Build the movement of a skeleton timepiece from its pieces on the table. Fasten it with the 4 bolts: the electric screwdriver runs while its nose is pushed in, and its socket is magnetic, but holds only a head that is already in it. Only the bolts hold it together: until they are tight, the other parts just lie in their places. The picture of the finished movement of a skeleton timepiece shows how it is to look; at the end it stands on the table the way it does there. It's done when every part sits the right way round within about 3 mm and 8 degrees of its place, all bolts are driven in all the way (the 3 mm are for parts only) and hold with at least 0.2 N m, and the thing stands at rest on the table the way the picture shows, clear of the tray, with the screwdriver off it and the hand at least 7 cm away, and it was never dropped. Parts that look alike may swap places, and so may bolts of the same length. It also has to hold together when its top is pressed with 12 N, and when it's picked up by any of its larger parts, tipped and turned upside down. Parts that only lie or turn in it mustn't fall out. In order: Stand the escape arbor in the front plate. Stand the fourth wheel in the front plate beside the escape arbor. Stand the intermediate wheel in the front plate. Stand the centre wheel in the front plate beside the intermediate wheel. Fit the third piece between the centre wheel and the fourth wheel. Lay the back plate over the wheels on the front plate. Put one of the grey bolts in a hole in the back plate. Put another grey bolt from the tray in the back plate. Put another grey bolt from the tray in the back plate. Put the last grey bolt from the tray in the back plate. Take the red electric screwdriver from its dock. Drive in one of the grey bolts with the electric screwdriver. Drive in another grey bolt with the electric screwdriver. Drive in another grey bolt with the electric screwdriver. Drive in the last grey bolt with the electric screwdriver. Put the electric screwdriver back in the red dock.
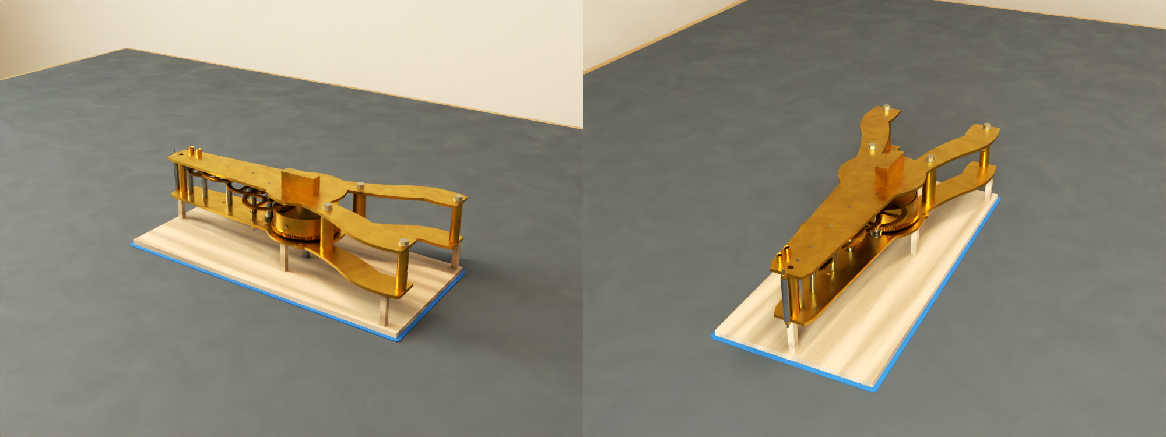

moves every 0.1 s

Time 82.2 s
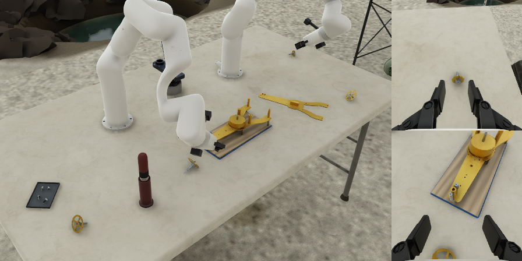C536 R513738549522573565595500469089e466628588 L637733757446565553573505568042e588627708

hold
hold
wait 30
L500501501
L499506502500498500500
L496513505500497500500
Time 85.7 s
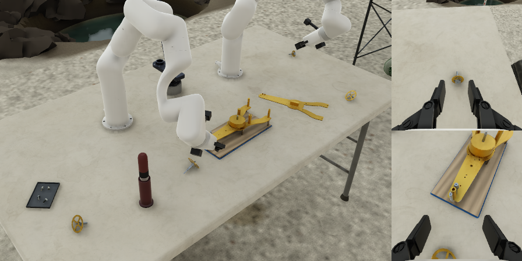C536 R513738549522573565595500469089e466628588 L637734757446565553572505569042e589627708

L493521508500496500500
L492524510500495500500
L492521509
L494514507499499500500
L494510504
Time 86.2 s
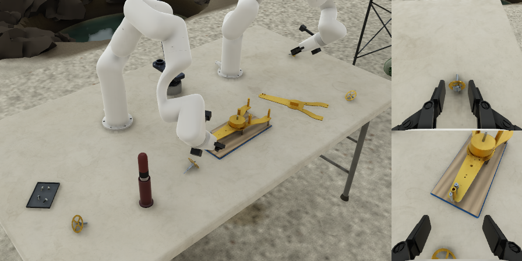C536 R513738549522573565595500469089e466628588 L633744761442565550568505573042e594631710

L495508504500500500500
hold
hold
hold
hold
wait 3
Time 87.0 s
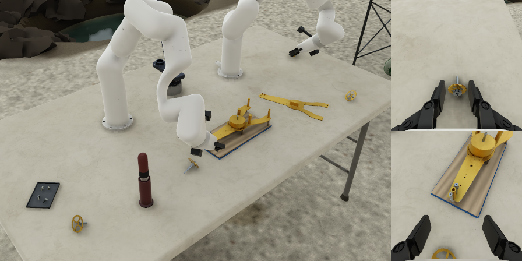C536 R513738549522573565595500469089e466628588 L632747762442565549568506573042e594632710

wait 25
L499500501
L498500502
hold
hold
hold
hold
hold
L500500500500500500460
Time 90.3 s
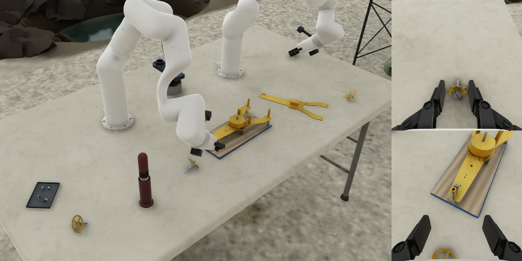C536 R513738549522573565595500469089e466628588 L631747763442565549568506573042e594631710

L500500500500500500460
L500500500500500500460
L500500500500500500462
hold
hold
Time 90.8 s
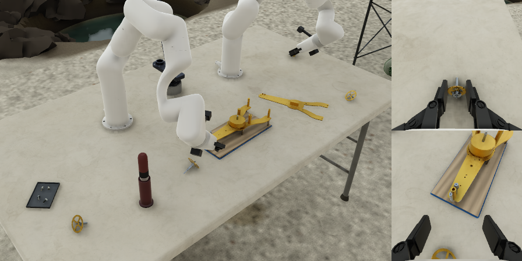C536 R513738549522573565595500469089e466628588 L631747763442565549568505573033e594631710

hold
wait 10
L500497500
L500492500
L501485500
L500480500
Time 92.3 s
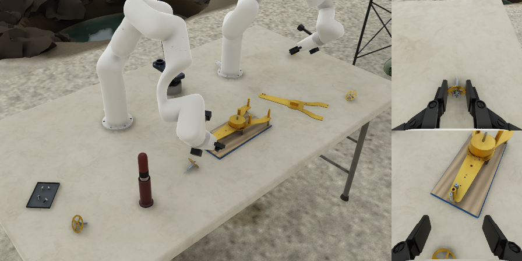C536 R513738549522573565595500469089e466628588 L631743763442565549568505573033e592630710

L500478501
L499479501
L500483501
L501489501
L500495500
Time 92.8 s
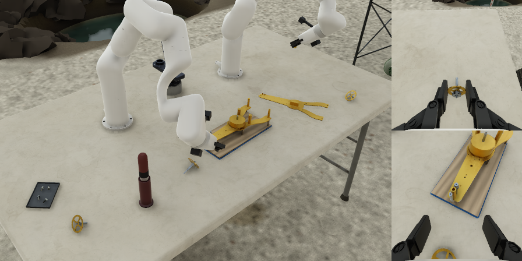C536 R513738549522573565595500469089e466628588 L631734763442565549568506573033e587626710

hold
hold
L500500500
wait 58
R500498500499501500500 L500499498499500499500
R500492501497502501500e494493510 L501497493498502498500
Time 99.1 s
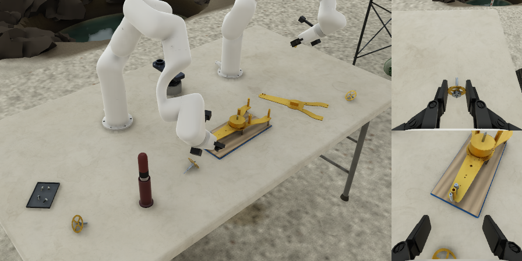C536 R513738549522574564595499468089e466628588 L631733763443566549568506573033e587625710

R501483503492503503500 L503494483496504495500
R503471506488505505500 L504490470493507493500
R503462506484507507500 L504486461490509491500
R501456508482507509500 L504485454488510490500
R501455510481508510500 L505484451487511489500
